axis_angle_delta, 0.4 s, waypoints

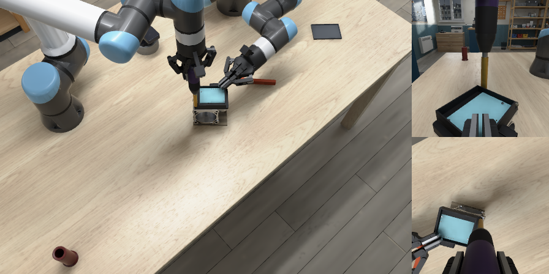R 400 -80 298, 3 0 -100, -42 -91 -1, 35. L 414 42 149, -2 -97 -24, -100 2 0, 4. Camera 916 -481 1163, -34 30 -89, 66 75 0

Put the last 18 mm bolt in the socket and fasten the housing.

right position: 0.0 0.0 -0.5; rotation: -0.62 0.78 -0.07 0.4; gripper: 2.3
left position: 0.0 0.0 -0.2; rotation: 0.97 -0.25 0.05 0.4; gripper: 0.7
